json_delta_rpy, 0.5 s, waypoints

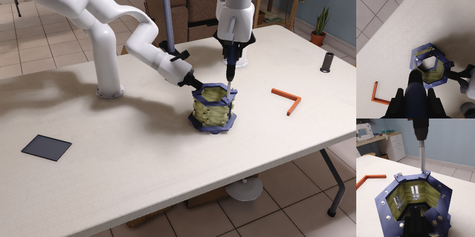R 378 -67 916, 73 58 -36, 59 -80 -11, 0. L 503 -5 1094, 0 1 -100, -68 -73 0, 34. Camera 1307 -566 1572, -72 33 -62, 42 91 0

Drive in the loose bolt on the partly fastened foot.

{"right": {"position": {"x": -2.7, "y": -2.0, "z": -7.7}, "rotation": {"roll": -0.6, "pitch": 1.1, "yaw": 0.0}}, "left": {"position": {"x": 1.7, "y": 0.6, "z": 1.3}, "rotation": {"roll": -0.1, "pitch": 0.2, "yaw": 0.0}, "grip": 0.00}}
